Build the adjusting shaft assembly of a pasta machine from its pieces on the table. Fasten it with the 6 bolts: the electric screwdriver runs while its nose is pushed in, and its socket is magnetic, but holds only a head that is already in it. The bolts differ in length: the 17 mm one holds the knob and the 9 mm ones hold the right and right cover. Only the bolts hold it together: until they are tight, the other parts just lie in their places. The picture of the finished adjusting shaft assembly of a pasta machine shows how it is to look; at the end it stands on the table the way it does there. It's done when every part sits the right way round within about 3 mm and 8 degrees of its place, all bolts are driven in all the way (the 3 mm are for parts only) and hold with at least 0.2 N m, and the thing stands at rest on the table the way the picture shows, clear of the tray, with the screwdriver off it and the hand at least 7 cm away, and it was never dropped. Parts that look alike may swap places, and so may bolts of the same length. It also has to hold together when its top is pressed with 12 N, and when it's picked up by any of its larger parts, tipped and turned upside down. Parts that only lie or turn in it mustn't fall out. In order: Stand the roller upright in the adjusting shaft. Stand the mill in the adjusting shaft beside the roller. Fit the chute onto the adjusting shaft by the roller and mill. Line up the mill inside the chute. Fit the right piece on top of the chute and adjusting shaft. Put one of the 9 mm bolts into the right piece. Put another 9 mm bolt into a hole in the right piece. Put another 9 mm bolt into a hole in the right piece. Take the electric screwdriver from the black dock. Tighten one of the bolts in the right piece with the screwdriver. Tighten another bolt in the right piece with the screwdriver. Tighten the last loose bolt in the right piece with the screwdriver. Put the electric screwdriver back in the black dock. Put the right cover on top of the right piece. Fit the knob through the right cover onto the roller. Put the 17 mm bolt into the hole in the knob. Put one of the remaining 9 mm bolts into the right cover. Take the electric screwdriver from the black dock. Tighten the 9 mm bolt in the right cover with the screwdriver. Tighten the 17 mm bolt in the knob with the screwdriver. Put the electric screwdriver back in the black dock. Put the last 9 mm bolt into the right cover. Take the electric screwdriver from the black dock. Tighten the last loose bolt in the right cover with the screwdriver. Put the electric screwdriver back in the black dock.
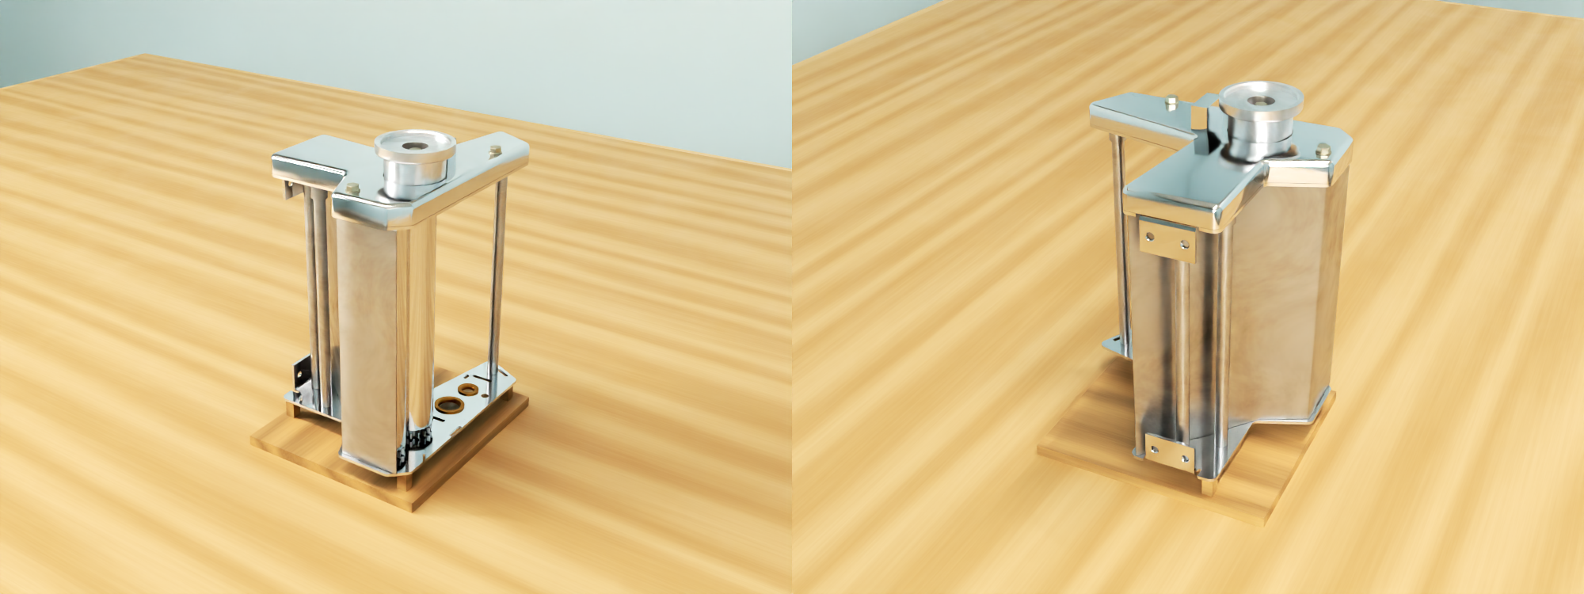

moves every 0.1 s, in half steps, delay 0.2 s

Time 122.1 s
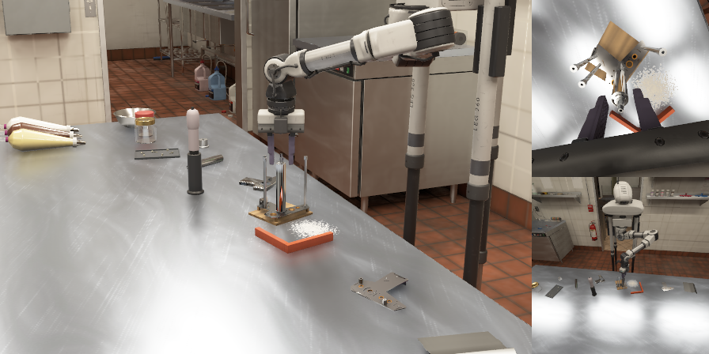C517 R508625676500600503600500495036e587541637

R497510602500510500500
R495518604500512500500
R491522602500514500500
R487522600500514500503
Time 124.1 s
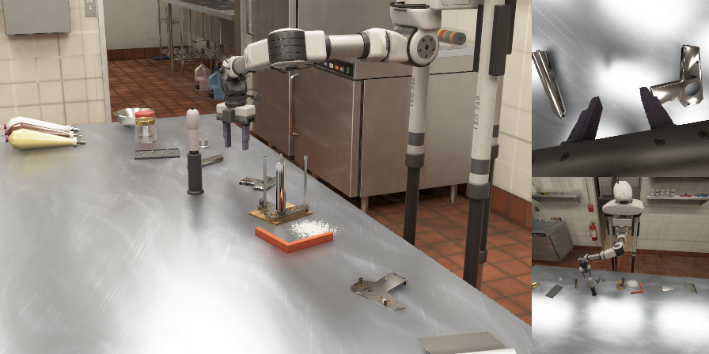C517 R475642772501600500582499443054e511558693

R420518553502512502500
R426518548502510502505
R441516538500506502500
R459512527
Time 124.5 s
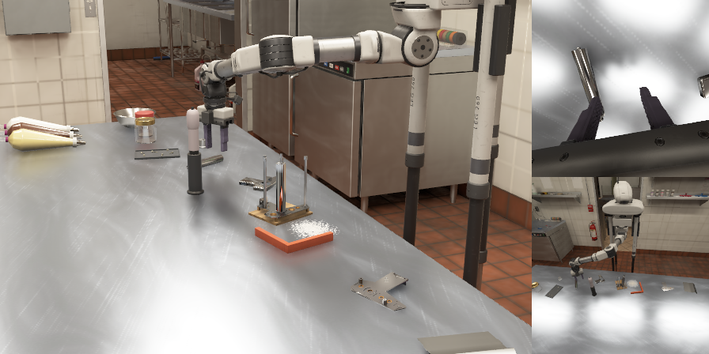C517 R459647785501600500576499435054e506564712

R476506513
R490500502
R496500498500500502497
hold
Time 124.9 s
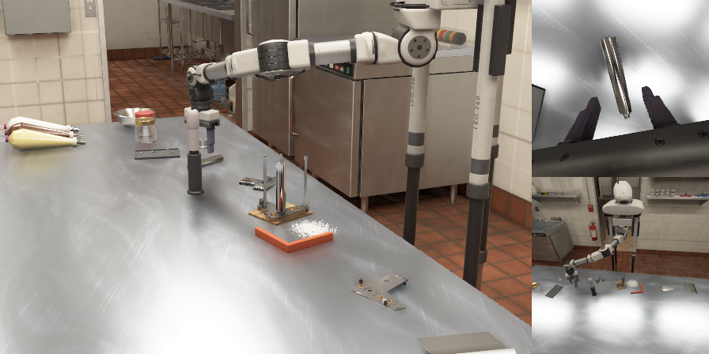C517 R449649791500600500574500433059e505568724

hold
R500500500500500500507
hold
hold
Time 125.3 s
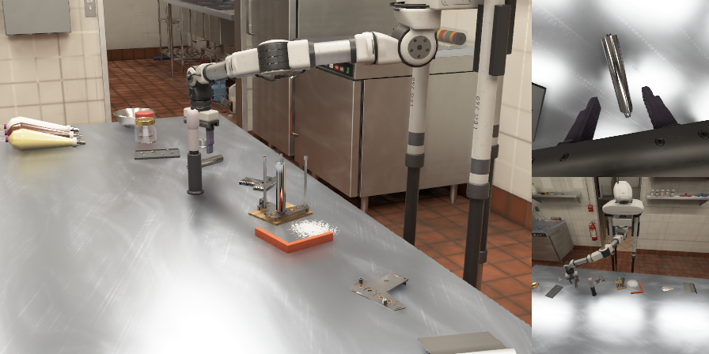C517 R449649791500600500574500433056e505568724

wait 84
R500500500500500500503
R506500506
R517504515500502500497
R529506529500502500497
R537510541
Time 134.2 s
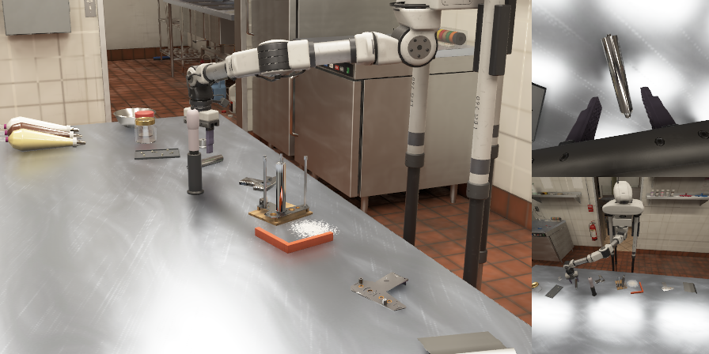C517 R449649791500600500574500433059e505568724

R539512545502502500500
R541516545502502500497
R533524535
R519536519
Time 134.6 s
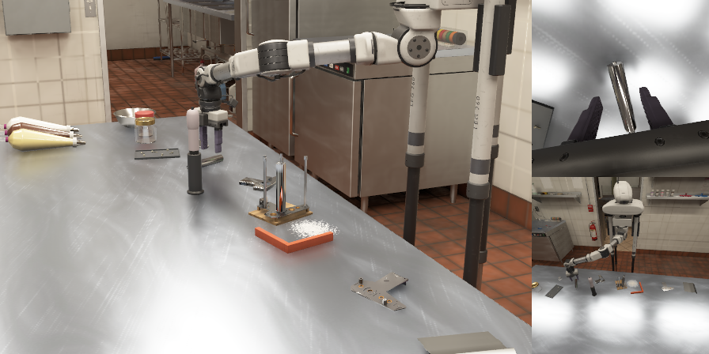C517 R457651799500600500573500432053e506569727

R504538508
R500534502
R500522500500500500497
hold
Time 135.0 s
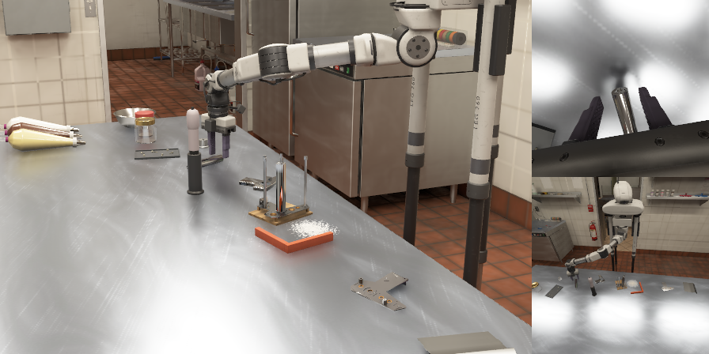C517 R461658804500600500573501432050e506572730

R500502500500500500497
hold
R500500500500500500497
hold
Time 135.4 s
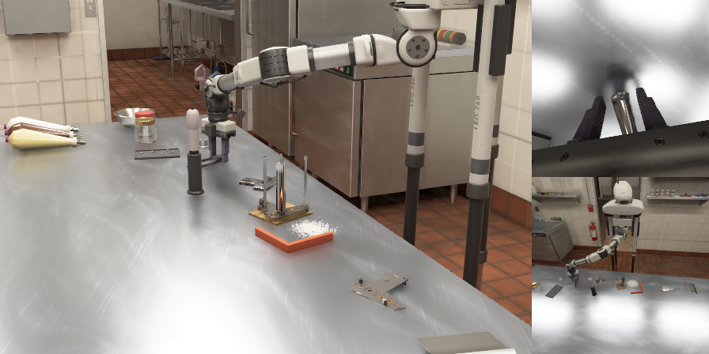C517 R461661804500600500573500432044e506574731

R500500500500500500497
hold
R500500500500500500497
hold
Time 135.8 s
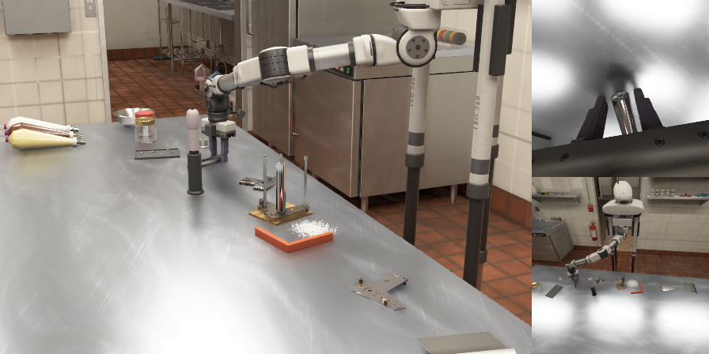C517 R461661804500600500573500432038e506574731

R500500500500500500497
hold
R500500500500500500497
hold
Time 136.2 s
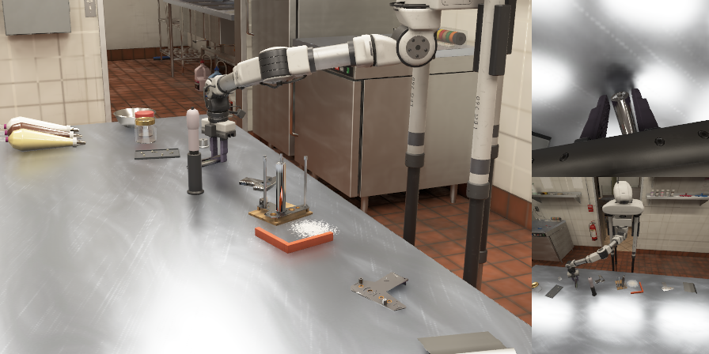C517 R461661804500600500573500432032e506574731

R500500500500500500497
hold
R500500500500500500497
hold
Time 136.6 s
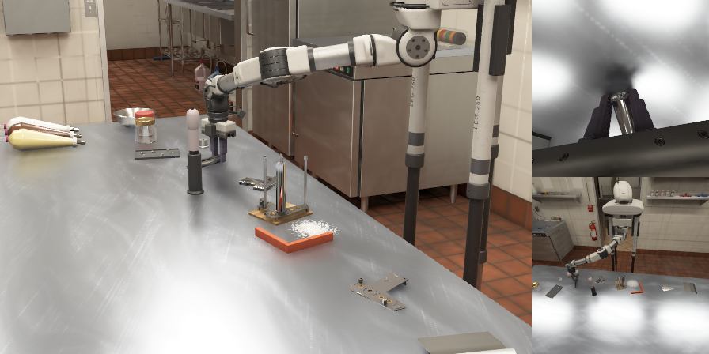C517 R461661804500600500573500432026e506574731

R500500500500500500497
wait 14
R500494500
R498480496
R494460492
R488442486
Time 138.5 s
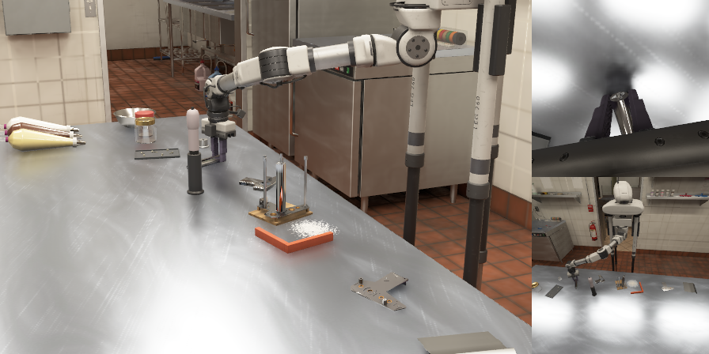C517 R461661804500600500573500432024e506574731

R481436483
R477438479
R475444475
R471446469
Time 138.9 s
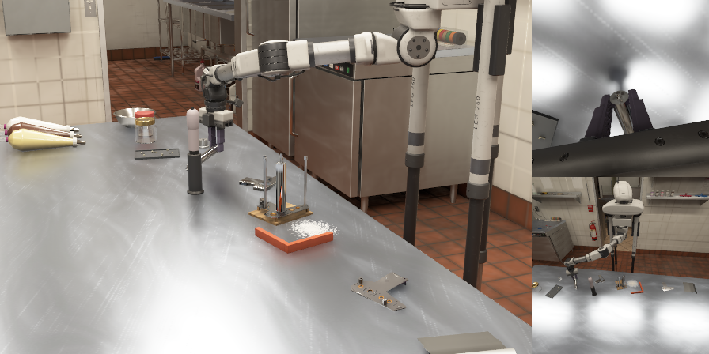C517 R459650801500600500573500432024e505568727

R467450463
R465458459
R463466459
R461472457
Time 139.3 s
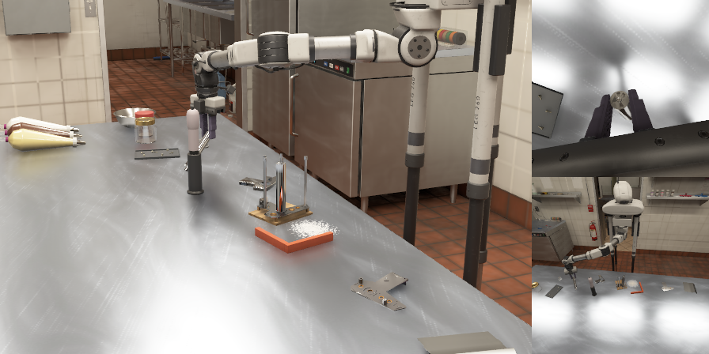C517 R453639795500600501573500432024e505562723

R459476455
R459484455
R461492457
R467496463
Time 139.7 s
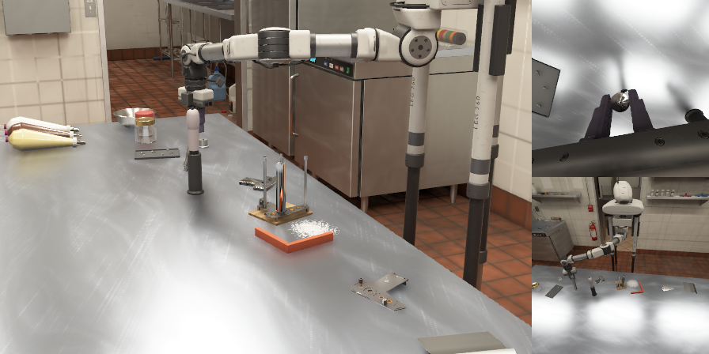C517 R445632786500600501573500432024e505559720

R475500473
hold
hold
R500500500
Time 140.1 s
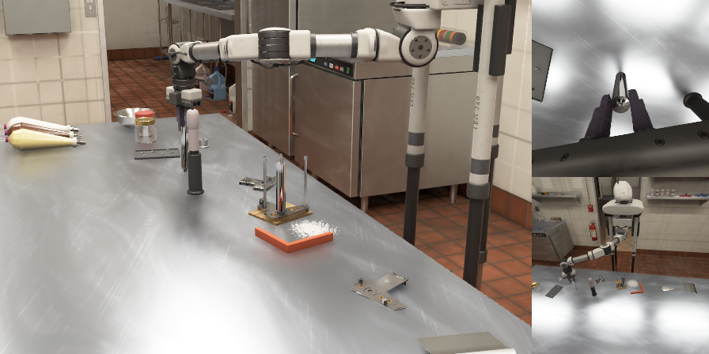C517 R437631778500600501573500432024e505560719

R500500500
hold
hold
hold
R500500500500500500490
R500500500500500500490
R500500500500500500490
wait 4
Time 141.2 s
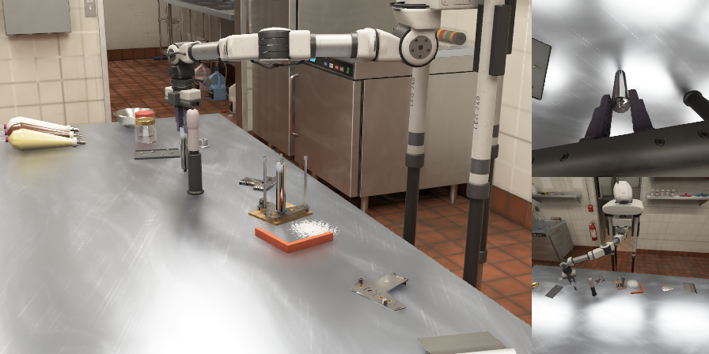C517 R437631778500600500573500432024e505560719

hold
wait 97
R498486498
R492468496
R469460479500502500500
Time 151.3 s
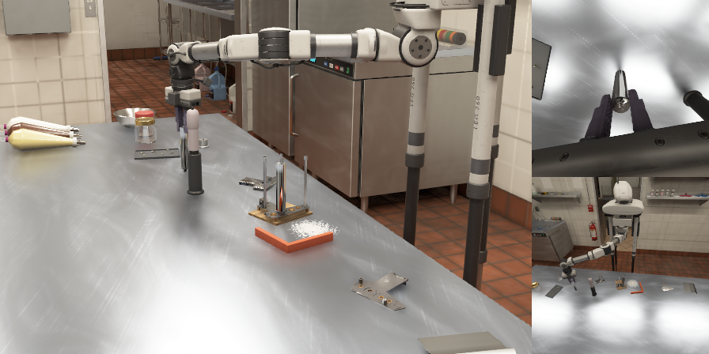C517 R437631778500600500573500432024e505560719

R447464458
R434476434500502500500
R433484422500504502500
R449486410500504502500
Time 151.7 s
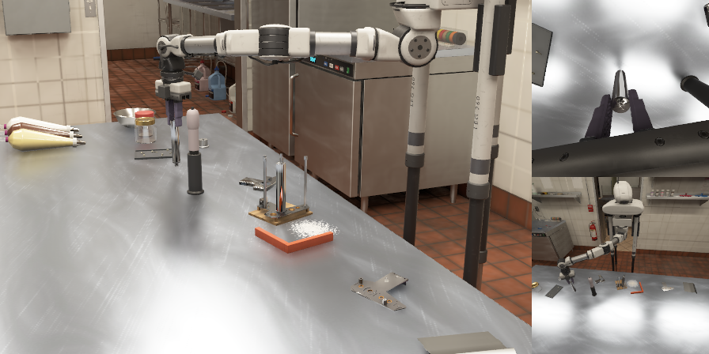C517 R427624769501600500572500431024e505558724

R469482401500504502500
R489482394500504500500
R505484394500504500500
R523484399500504500500
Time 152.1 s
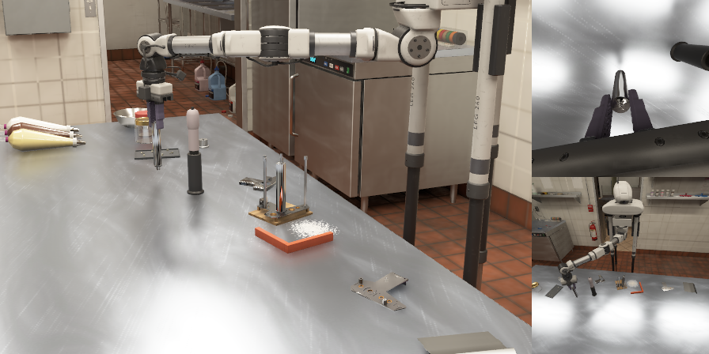C517 R420621751500600501570501429024e505559723

R541482405500504500500
R557482416500504500500
R566484432
R556488452
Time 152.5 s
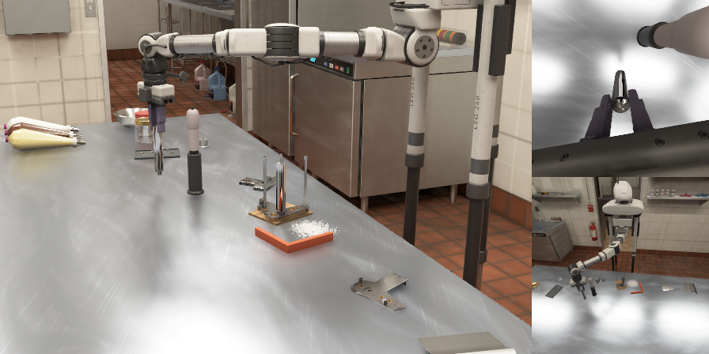C517 R426619730500600500568500427024e509555700

R541492469500502498500
R522496485
R508498496
hold
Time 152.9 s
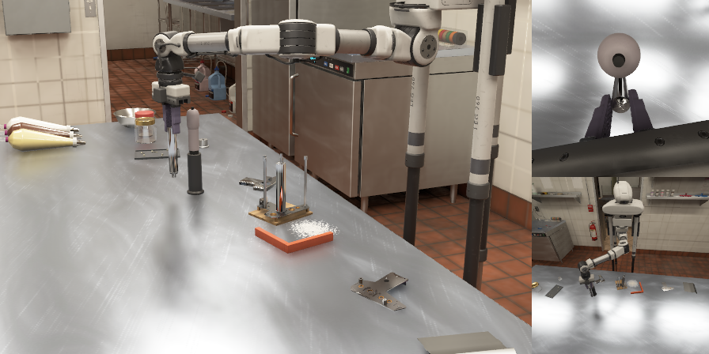C517 R436617720500600500567500426024e517551681

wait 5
B499501500
B498505500
R502494500 B495510500
B492516500
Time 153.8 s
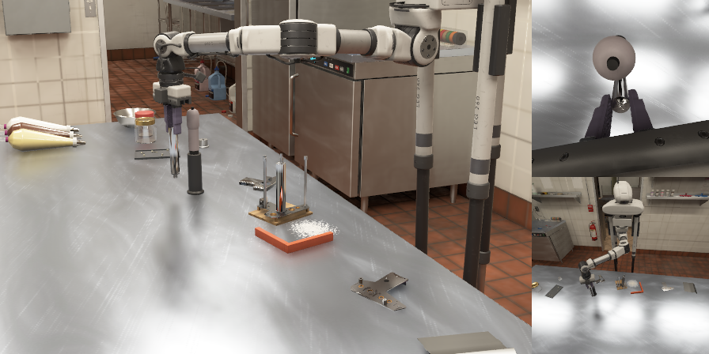C517 R437617720500600500567500426024e518551680

B490521500
B488525500
B486529501
B484533501
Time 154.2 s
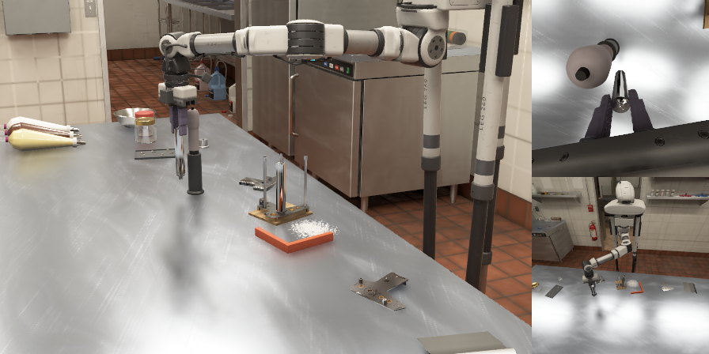C517 R442617715500600500567500426024e523551675

B482537500
B481539500
B480541500
B479542501
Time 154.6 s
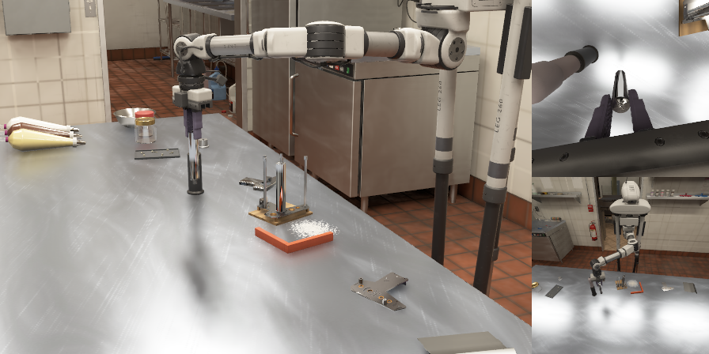C517 R453617704500600500567500426024e534551664

B479543500
B479543500
B479542500
R500498500 B480540501
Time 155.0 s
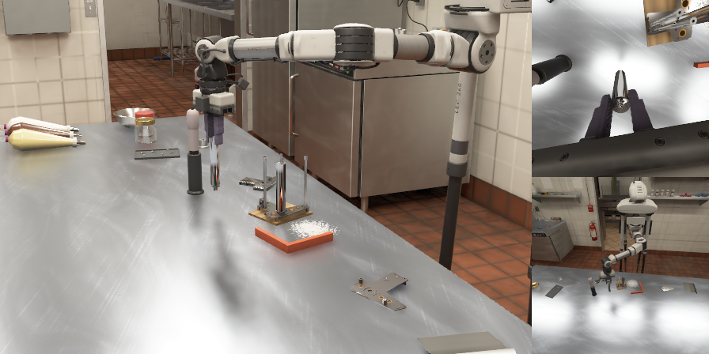C517 R468617690500600500567500426024e549551650

B481538501
B483535500
B484532500
B486529500
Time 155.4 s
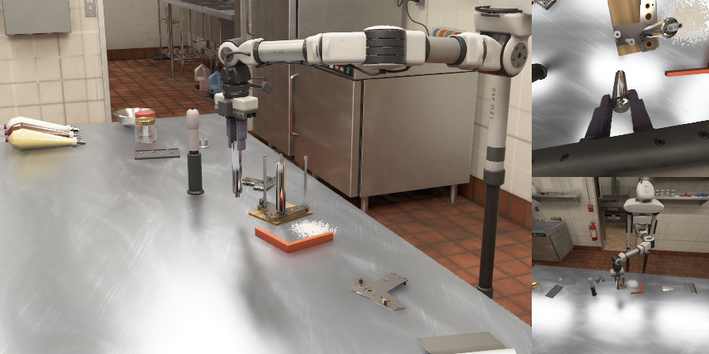C517 R483617676500600500567500426024e564551637

B488525501
B491520500
B493514500
B496509500
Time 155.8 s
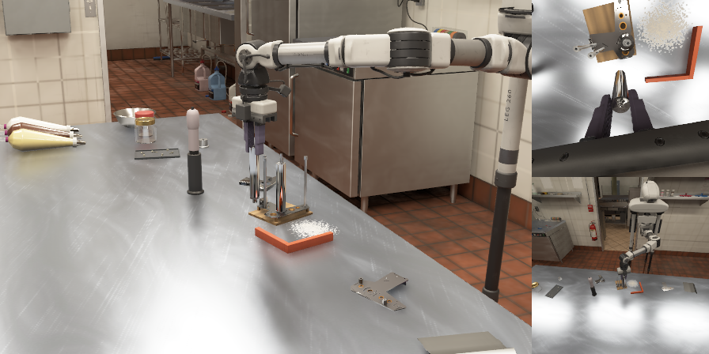C517 R493617667500600500567500426024e574551627

hold
hold
hold
hold
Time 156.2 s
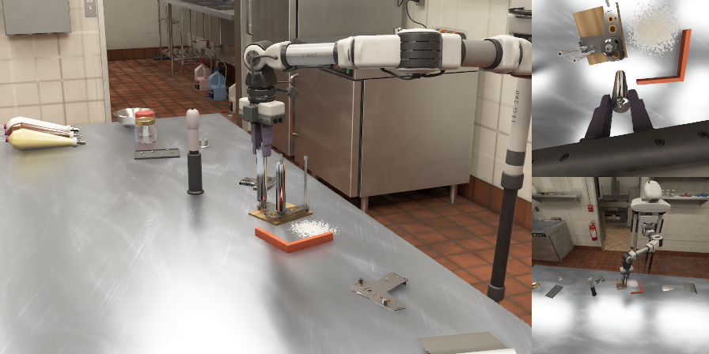C517 R496617663500600500567500426024e577551624

hold
hold
hold
hold
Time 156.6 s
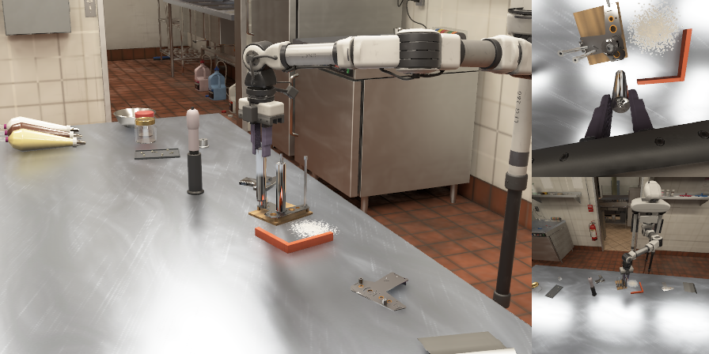C517 R496617663500600500567500426024e577551624

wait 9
R502498502
R508504510
R517510517
R523516523
R523518525
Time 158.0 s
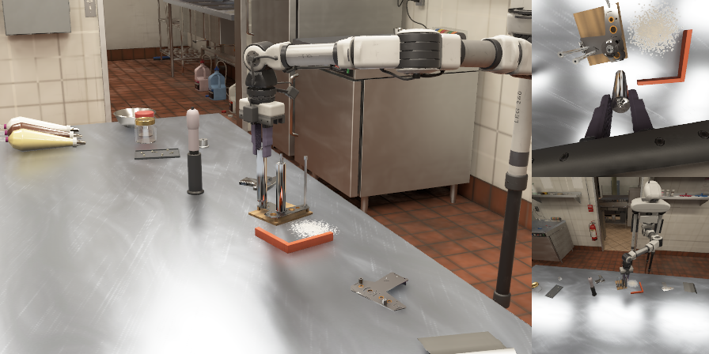C517 R497618664500600500567500426024e577551623

R519516521
R512510514
R506502506
hold
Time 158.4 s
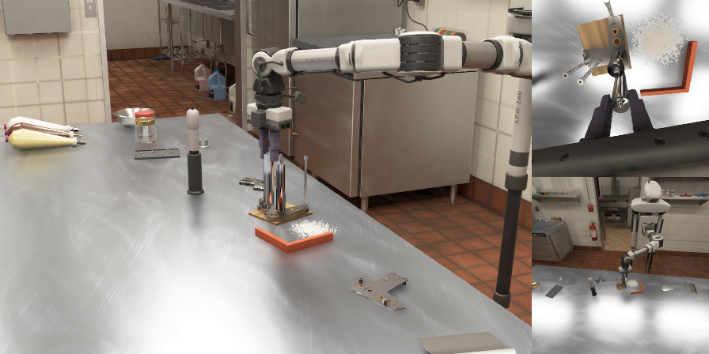C517 R501622669500600500567500426024e578552622

hold
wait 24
R502498500
R506502502500504500500
R506506502500506500500
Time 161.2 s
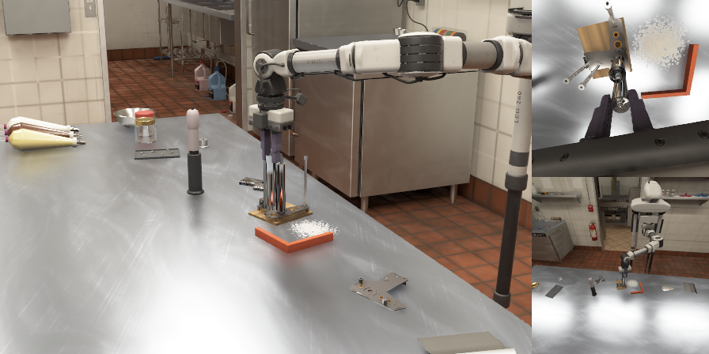C517 R502623670500600500567500426024e578552622

R504506502
R502506500
R502508500
R502508500
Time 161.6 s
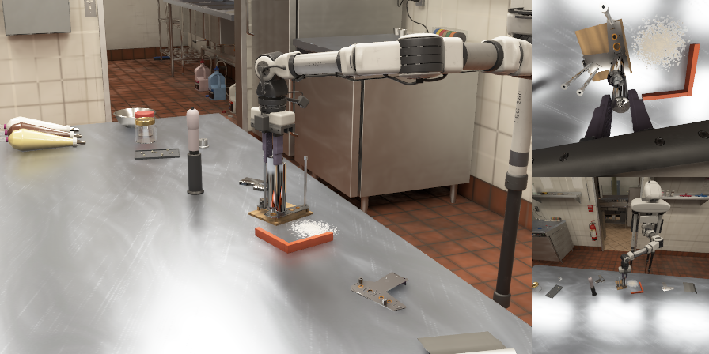C517 R503624670500600500565500424024e578553622

R502506500
R500506500
R500510500
R500496500
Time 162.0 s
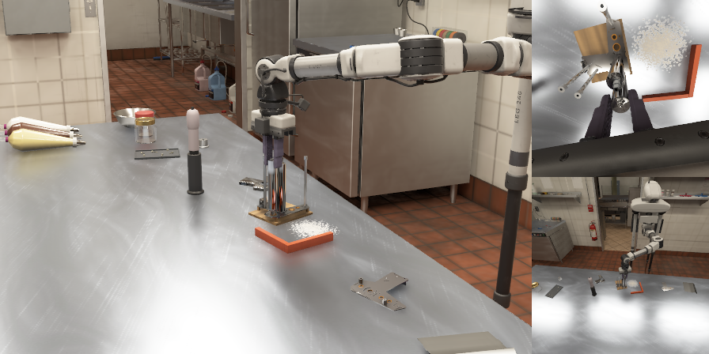C517 R503626670500600500566500424024e578554622

hold
hold
hold
hold
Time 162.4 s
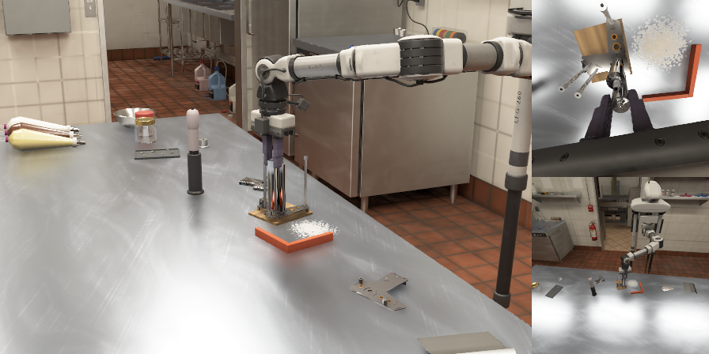C517 R503626670500600500565500424024e578554622

hold
hold
hold
hold
hold
hold
hold
R500498500
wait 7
R500498500500484502500
R498498498500468502500
R498500498500490500500
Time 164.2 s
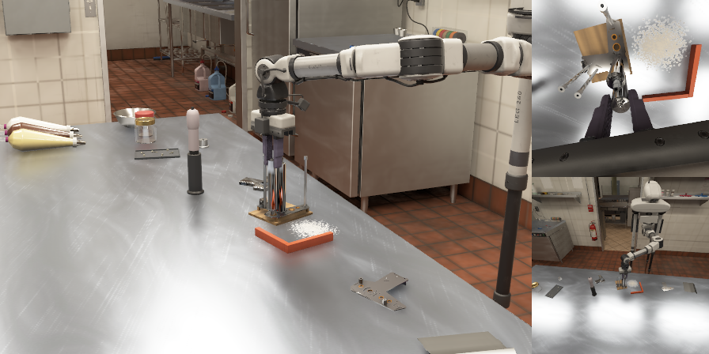C517 R503626670500600500566500425024e578554622

R500500498500524500500
R504500500500542500500
R504500500500542500500
R502500502500512500500
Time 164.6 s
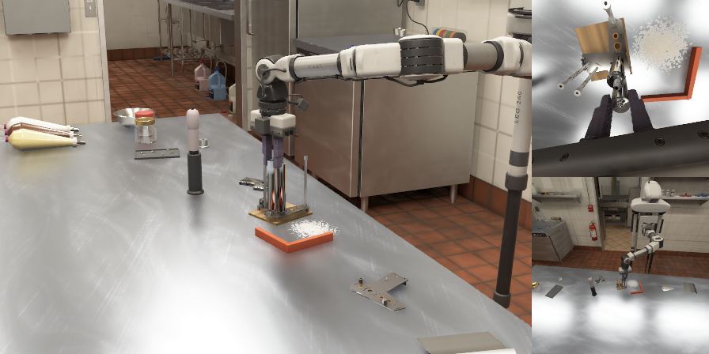C517 R503626670500600500565501424024e578554621

R502500502500476500500
R502498502500458498500
R500500502500458498500
R498500502500488500500
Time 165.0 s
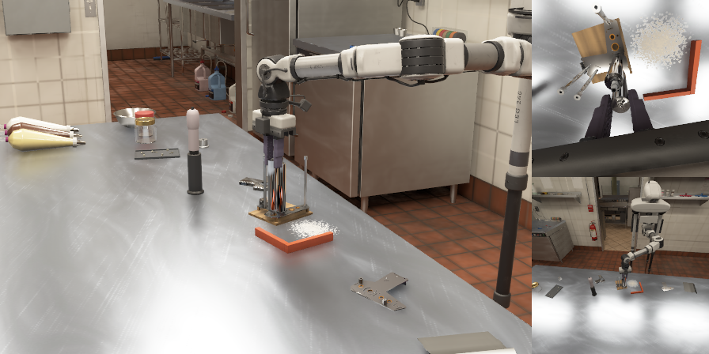C517 R503626670499600500565501424024e579554621

R498500502500524500500
R498498502502544500500
R498498500502542502500
R498498498502512502500
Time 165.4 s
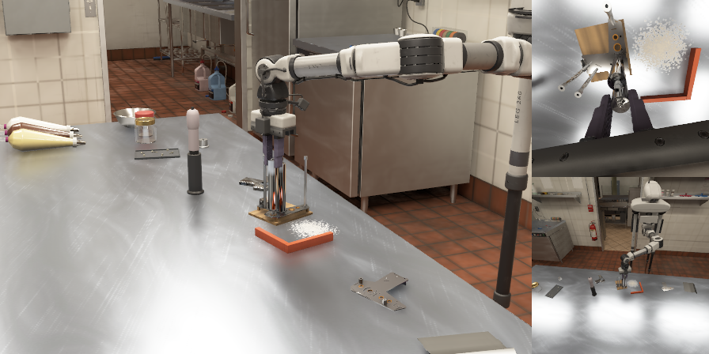C517 R503626670500600500565499424024e578553622

R498496498500476502500
R498498498500456502500
R500498498500458502500
R502500500500488502500
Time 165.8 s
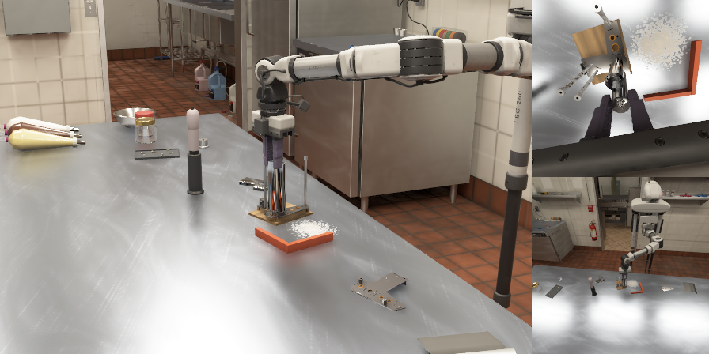C517 R503626670500600500565500424024e578554622

R502500500500524500500
R500500500500544500500
R500500502500542500500
R500500502500512500500
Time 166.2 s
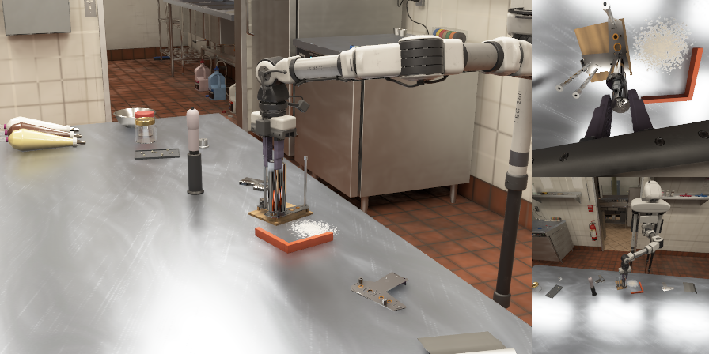C517 R503627670500600501562501421024e578554621

R500500500500478500500
R500500500500474500500
hold
R500498500
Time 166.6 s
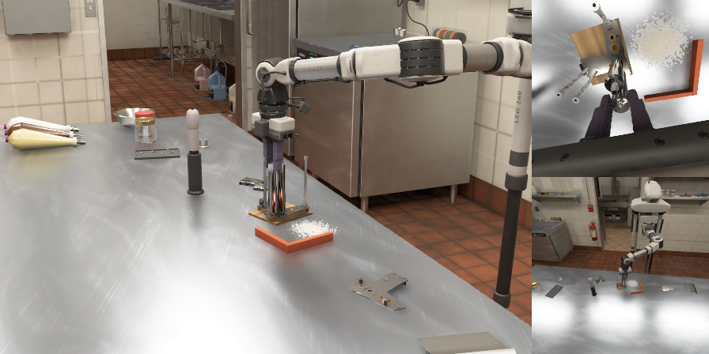C517 R503628670500600500563500423024e578554622

hold
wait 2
Re500484502
hold
hold
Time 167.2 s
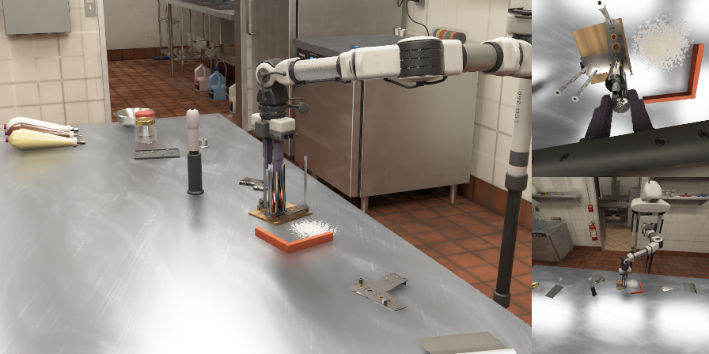C517 R503628670500600500565500424024e578554622

hold
R500498500
R500500500
R500502500
R500504500
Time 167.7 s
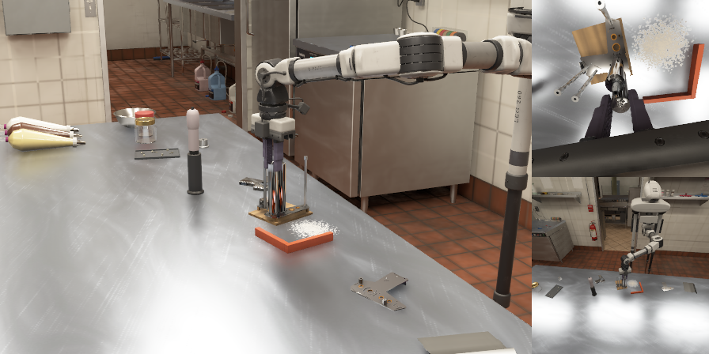C517 R503628670500600500565500424024e578553622

R500504500
hold
hold
hold
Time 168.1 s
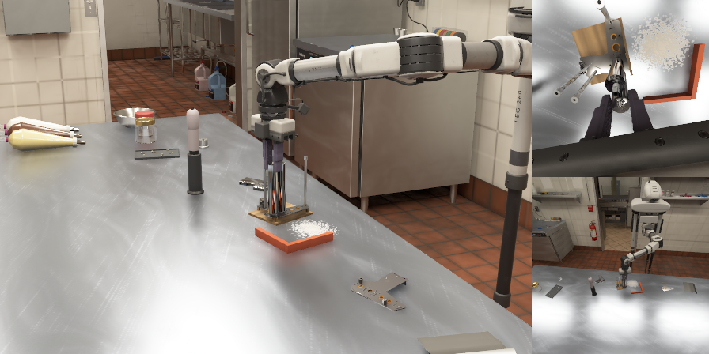C517 R503629670500600500565500424024e578553622

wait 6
R500508500500500500514
R500508500500500500510
hold
hold
hold
hold
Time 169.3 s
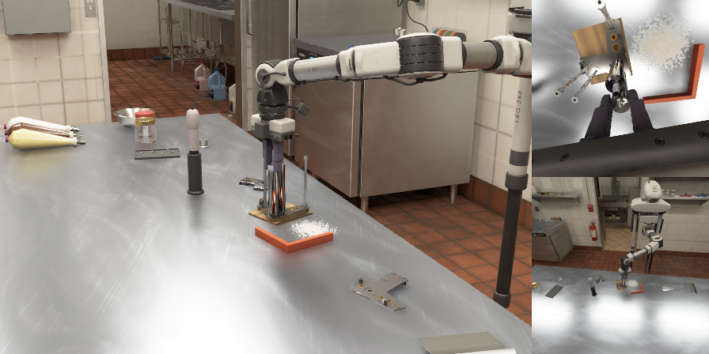C517 R503629670500600500565500424031e578553622

R502498500
hold
hold
hold
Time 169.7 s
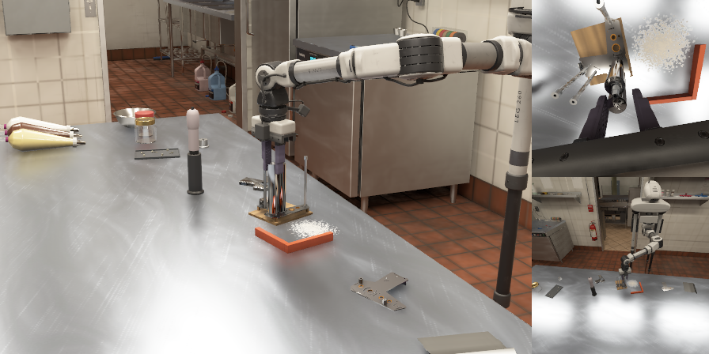C517 R503629670500600500565500424034e578553622

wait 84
R500496500
R500480500
R502460496500498502500
R509442484502496504500
R521440467502496506500
